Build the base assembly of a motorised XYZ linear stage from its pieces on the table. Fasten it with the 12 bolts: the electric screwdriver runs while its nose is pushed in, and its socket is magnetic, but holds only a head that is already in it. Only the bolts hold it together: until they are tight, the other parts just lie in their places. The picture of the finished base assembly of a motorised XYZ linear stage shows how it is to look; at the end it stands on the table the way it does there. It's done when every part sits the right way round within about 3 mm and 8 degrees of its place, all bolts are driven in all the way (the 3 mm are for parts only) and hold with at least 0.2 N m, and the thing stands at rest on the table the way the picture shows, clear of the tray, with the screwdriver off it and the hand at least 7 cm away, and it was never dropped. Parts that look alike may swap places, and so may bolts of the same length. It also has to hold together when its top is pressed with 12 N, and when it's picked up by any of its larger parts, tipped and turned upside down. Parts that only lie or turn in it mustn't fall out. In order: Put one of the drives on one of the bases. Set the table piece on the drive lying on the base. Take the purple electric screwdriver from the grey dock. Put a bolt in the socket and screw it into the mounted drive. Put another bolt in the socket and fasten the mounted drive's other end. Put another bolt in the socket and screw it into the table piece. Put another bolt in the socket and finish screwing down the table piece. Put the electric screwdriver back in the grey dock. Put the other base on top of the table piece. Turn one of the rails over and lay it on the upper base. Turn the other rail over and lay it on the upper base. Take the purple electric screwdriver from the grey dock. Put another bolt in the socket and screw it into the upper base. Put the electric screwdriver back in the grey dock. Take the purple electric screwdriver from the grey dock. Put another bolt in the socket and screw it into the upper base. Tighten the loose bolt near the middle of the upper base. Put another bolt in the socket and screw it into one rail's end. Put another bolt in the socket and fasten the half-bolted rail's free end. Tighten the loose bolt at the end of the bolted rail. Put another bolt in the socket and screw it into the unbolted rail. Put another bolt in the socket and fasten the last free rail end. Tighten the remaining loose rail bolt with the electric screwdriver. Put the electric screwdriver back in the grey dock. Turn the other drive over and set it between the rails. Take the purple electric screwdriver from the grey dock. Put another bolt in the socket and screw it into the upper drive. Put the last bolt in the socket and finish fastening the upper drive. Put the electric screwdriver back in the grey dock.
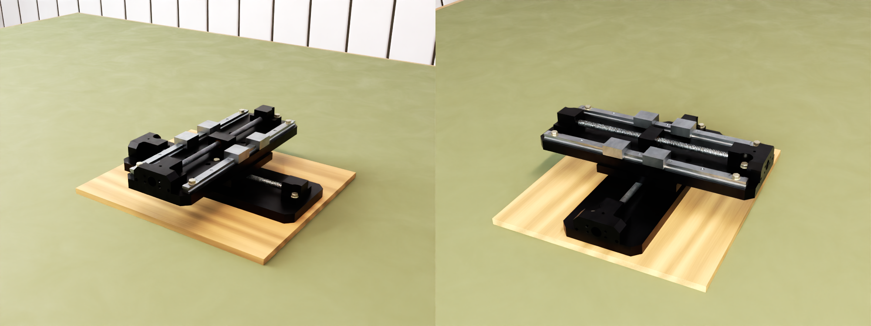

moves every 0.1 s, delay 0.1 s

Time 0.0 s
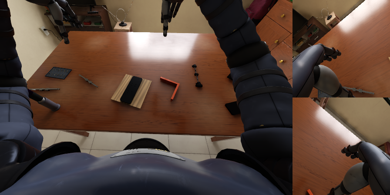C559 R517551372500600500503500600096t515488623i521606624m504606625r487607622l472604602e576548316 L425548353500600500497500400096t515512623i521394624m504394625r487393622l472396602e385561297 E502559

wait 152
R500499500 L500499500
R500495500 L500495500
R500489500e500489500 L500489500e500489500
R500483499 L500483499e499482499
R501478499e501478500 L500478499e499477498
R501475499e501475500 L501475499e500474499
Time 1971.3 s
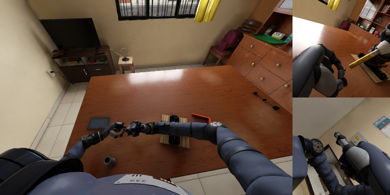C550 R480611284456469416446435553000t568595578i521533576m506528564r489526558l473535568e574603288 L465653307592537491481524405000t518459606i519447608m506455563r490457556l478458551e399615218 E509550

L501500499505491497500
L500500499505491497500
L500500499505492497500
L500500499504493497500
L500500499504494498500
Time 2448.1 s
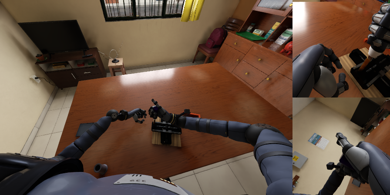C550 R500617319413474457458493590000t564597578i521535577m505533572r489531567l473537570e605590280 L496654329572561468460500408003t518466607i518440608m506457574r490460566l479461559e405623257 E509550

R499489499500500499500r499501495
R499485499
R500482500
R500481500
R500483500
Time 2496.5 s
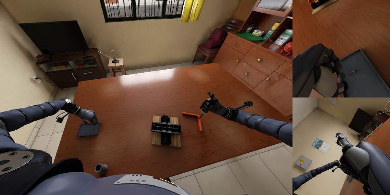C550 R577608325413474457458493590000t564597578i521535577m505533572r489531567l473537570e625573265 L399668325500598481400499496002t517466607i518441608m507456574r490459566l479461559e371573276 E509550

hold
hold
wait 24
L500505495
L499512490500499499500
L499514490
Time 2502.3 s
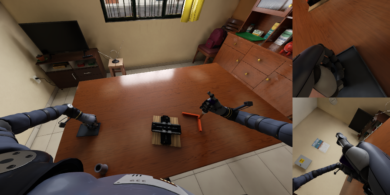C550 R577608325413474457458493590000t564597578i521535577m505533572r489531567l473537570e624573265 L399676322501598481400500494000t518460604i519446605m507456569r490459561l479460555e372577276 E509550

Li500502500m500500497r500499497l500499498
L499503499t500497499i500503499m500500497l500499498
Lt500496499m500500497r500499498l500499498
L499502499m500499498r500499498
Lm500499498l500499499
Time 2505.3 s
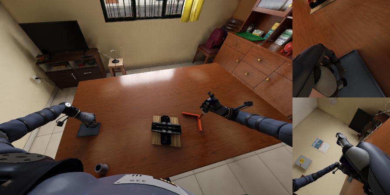C550 R577608325413474457458493590000t564597578i521535577m505533572r489531567l473537570e625572265 L399672322501598481400500494000t518459605i519446607m507455563r490457556l478458551e371581269 E509550

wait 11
R498500499 L500498500
R494500498 L500494500
R487499496501500501500 L500491502499499500500
R478499495502499503500 L502490504497497499500
R470499493503499504500 L504489508495496499500
R465499493504499504500 L505489511494494499500
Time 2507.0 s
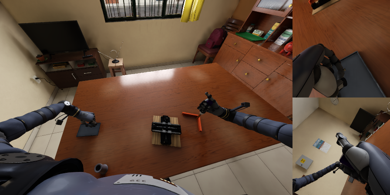C550 R571608323414473456457491590000t564597578i521535577m505533572r489531567l473537570e625573265 L399668323502598479400500492000t518459605i519446607m507455563r490457556l478458551e370580269 E509550

R463499492504499504500 L506487513493493499500
R462499493503500504500 L507486514492492499500
R461499494503500505500 L508486514491491499500
R461500493504499505500e490509511 L507487513491491499500
R460500493504499504500 L508489512491492498500
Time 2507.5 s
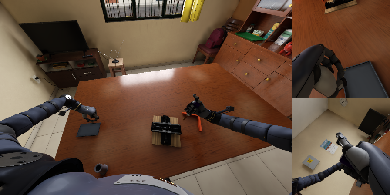C550 R554607320417469454457483589000t564597578i521535577m505533572r489531567l473537570e622577267 L403662328507594468402501481000t518459605i519446607m507455563r490457556l478458551e373582274 E509550

R459499492503499504500 L509492510491492498500
R459499491503499505500 L511494508492491498500
R460498491504500505500 L512496506492491497500
R461499492504500505500 L512497506492492497500
R462499493503499505500 L513498505492492497500
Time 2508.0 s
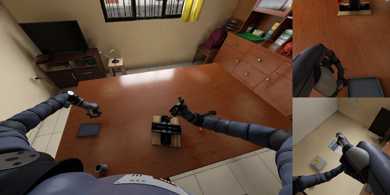C550 R532607315421464450458473586000t564597578i521535577m505533572r489531567l473537570e615584272 L408657333516588455406500465000t518459605i519446607m507455563r490457556l478458551e377585279 E509550

R462500493503499504500e480514513 L514499504492491497500
R461500492503500504500 L515500503492491496500
R461500492503500505500 L515500500492491496500
R461500491504499505500 L516500498492491496500
R462500491504499504500 L517500497492492495500
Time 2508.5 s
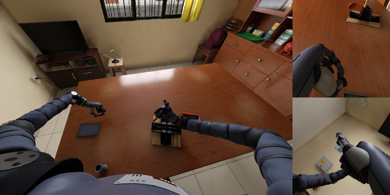C550 R512607311426459447460464584000t564597578i521535577m505533571r489531566l473537570e604593278 L416656335530578446413499451000t518459605i519446607m507455563r490457556l478458551e379588281 E509550

R463499492503499504500l500500497 L518501496493492495500
R463499493503499505500e470514509 L519501495493491495500e499502495
R462499492503500505500 L520501493493491495500
R461499491503500505500 L520501492493491494500
R461499491504499505500 L521502490493491494500
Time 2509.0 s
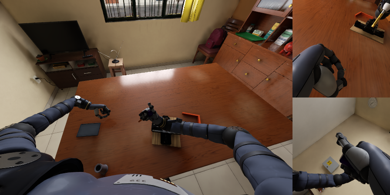C550 R490607306432455443462454581000t564597578i521535577m505533571r489531566l473537570e588602282 L427656333547566441423498437000t518459605i519446607m507455563r490457556l478458551e379590278 E509550

R461499491504499505500 L521502489494492495500
R461499491503499505500 L519501490495493495500
R465501492503500504500e464508503 L518500490495494495500
R474506494502500503500 L518500490496494495500
R485510497 L518500490496494495500
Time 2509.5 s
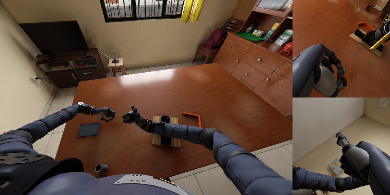C550 R469607301437452439466446577000t564596578i521535577m505533571r489531566l473537570e568609284 L439657328561554442432498427000t518459605i519446607m507455563r490457556l478458551e378593273 E509550

R494511499501500500500 L517500491496494496500
R499508500 L516500491496494496500
R500506500 L515499492496495496500
R500503499 L513499493497496496500
L510500493498496497500
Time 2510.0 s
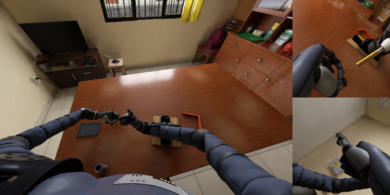C550 R465612301438452438467445577000t564596578i521535577m505533571r489531566l473537570e561611283 L448656323571544445440497420000t518459605i519446607m507455563r490457556l478458551e378595268 E509550

L507500494498497498500
L505500496
hold
Le501503497
R500500500
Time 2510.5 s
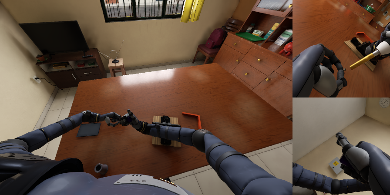C550 R465612301438452438467445577000t564596578i521535577m505533571r489531566l473537570e561611283 L452656321574541447443497418000t518459605i519446607m507455563r490457556l478458551e377595266 E509550

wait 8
R500499500
hold
hold
hold
hold
Li501506497
hold
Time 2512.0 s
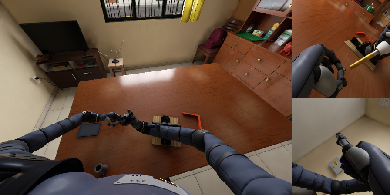C550 R465612301438452438467445577000t564596578i521535577m505533571r489531566l473537570e561611283 L451656321574541447443497418000t518459605i519446607m507455563r490457556l478458551e378596265 E509550

hold
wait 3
L501499500500499500500
L501499499501498499500
L500500499502496499500e499504490
L500500499503494498500
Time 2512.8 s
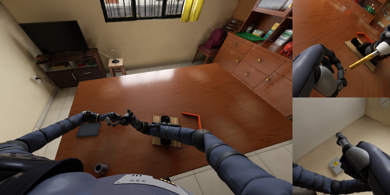C550 R465612301438452438467445577000t564596578i521535577m505533571r489531566l473537570e561611283 L452656321575540448444498417000t518459605i519447607m507455563r490457556l478458551e378596264 E509550

L500499499504493497500e500507483
L500499499506492497500e502509479
L500500499506491497500e504511475
L500500499506490497500e506513473
L501500498506489496500e509516471
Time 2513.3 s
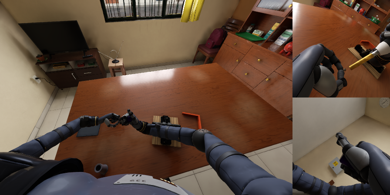C550 R465612301438452438467445577000t564596578i521535577m505533571r489531566l473537570e561611283 L452656321583541462456507410000t518459606i519447607m507455563r490457556l478458551e378600255 E509550

L501500499507489496500e512517470
L501500499507489496500e515518471
L500500499506489496500e518518471
L500500498506490496500
L500500499506490496500e519515476
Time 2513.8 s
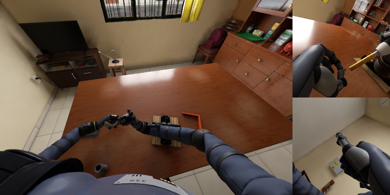C550 R465612301438452438467445577000t564596578i521535577m505533571r489531566l473537570e561611283 L452656322591538485476521405000t518459606i519447607m507455563r490457556l478458551e385609239 E509550

L500500499506490497500
L501500499506491497500e523515478
L501499499505491497500
L501500499505492497500e524513482
L501500499505493497500
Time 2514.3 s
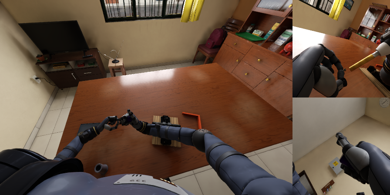C550 R465612301438452438467445577000t564596578i521535577m505533571r489531566l473537570e561611283 L452655322594533505494532405000t518459606i519447607m507455563r490457556l478458551e396616227 E509550

L501501499504493497500
L500500500503494498500
L500500500503495498500
L501500499502497499500
L501500499501498499500
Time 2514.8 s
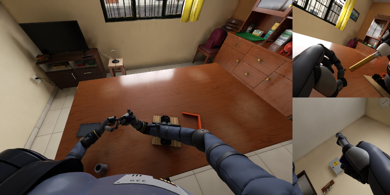C550 R465612301438452438467445577000t564596578i521535577m505533571r489531566l473537570e561611283 L452655323594528519507539408000t518459606i519447607m507455563r490457556l478458551e405620221 E509550

hold
hold
hold
L500500500
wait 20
L501501499500501498500
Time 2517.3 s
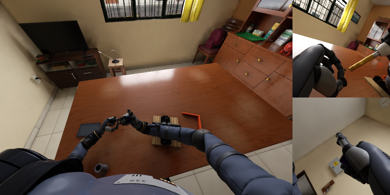C550 R465612301438452438467445577000t564596578i521535577m505533571r489531566l473537570e561611283 L452655322594527521509540409000t518459606i519447607m507455563r490457556l478458551e406621220 E509550

L503502497500502495500
L504501497501503494500e511506504
L503499498502503494500
L502498499503503494500
L501498499503504495500
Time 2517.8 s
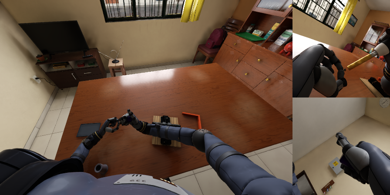C550 R465612301438452438467445577000t564596578i521535577m505533571r489531566l473537570e561611283 L454656321597520517508540409000t518459606i519447607m507455563r490457556l478458551e410623222 E509550

L501497499503503496500
L501498499
L501498499501501499500
L501498499
L501499500
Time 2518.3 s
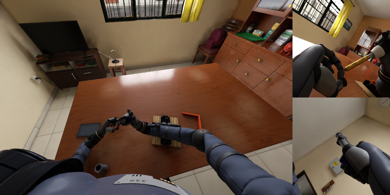C550 R465612301438452438467445577000t564596578i521535577m505533571r489531566l473537570e561611283 L454654321598513514507543410000t518459606i519447607m507455563r490457556l478458551e411624225 E509550

L502499500
L502499501
hold
L501500501
hold
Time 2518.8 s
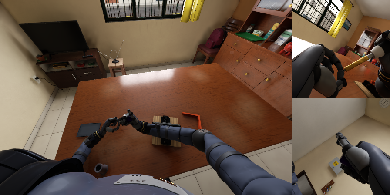C550 R465612301438452438467445577000t564596578i521535577m505533571r489531566l473537570e561611283 L455654321598513514507544410000t517459605i519447607m507455563r490457556l478458551e411624225 E509550

L501500500499499501500
L500499499498498503500
L500499499497497505500
L500499499497496505500
L500499499497496505500
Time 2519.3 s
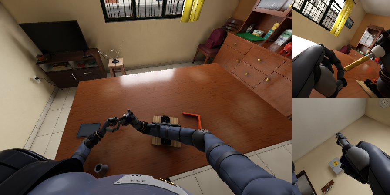C550 R465612301437452438467445577000t564596578i521535577m505533571r489531566l473537570e561611283 L455654321597517516508541409000t517459605i519447607m507455563r490457556l478458551e410624223 E509550

L499498499497496505500
L499498499497498504500
L500499499497501503500
L500500500497504502500
L500500500497506502500
